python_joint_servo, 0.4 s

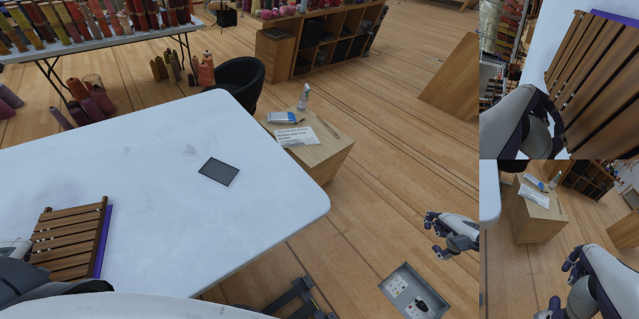R joints -25 53 22 118 50 -62 11, 421 -448 129, 0 0 -100, 100 0 0, 26, tips 16 18 107, 16 76 107, 6 44 75, -10 40 66, -21 39 59. L joints -41 11 59 113 31 -52 -26, 142 648 55, -18 39 -90, -91 -42 0, 0, tips 18 -40 106, 19 -52 107, 7 -44 67, -10 -41 59, -22 -41 53. Torso joints 737. Base. Head 12 49. Camera 126 16 685, 64 14 -76, 21 -98 0
right.servo_j([-0.444, 0.918, 0.390, 2.058, 0.872, -1.083, 0.196])
right.gripper.move(0.026)
right.move_thumb(0.016, 0.018, 0.107)
right.move_index(0.016, 0.076, 0.107)
right.move_middle(0.006, 0.044, 0.075)
right.move_ring(-0.010, 0.040, 0.066)
right.move_little(-0.021, 0.039, 0.059)
left.servo_j([-0.724, 0.187, 1.034, 1.979, 0.533, -0.908, -0.446])
left.gripper.move(0.000)
left.move_thumb(0.018, -0.040, 0.106)
left.move_index(0.019, -0.052, 0.107)
left.move_middle(0.007, -0.044, 0.067)
left.move_ring(-0.010, -0.041, 0.059)
left.move_little(-0.022, -0.041, 0.053)
torso.move(0.737)
base.move(0.000, 0.000, 0.000)
head.move(0.211, 0.862)

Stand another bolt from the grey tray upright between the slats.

right.move_thumb(0.017, 0.018, 0.107)
right.move_middle(0.006, 0.044, 0.074)
right.move_ring(-0.010, 0.041, 0.066)
right.move_little(-0.021, 0.040, 0.060)
left.servo_j([-0.720, 0.187, 1.033, 1.975, 0.524, -0.909, -0.442])
left.move_thumb(0.018, -0.043, 0.105)
left.move_index(0.020, -0.048, 0.104)
left.move_ring(-0.010, -0.041, 0.060)
left.move_little(-0.021, -0.041, 0.053)
head.move(0.209, 0.862)
